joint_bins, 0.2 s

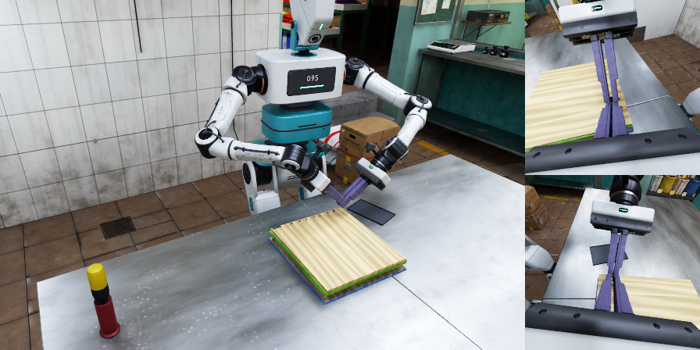R joints 53 41 -60 92 98 -65 -54, 485 -59 873, 0 71 -71, 100 0 0, 6. L joints 69 31 -88 87 -69 43 -53, 485 -45 852, 0 -76 -66, -100 0 0, 2. Torso joints 352. Base. Camera 1407 -735 1555, -81 35 -47, 39 92 2

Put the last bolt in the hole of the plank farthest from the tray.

128 128 128 128 128 128 128 11 128 128 128 128 128 128 128 32 128 128 128 128
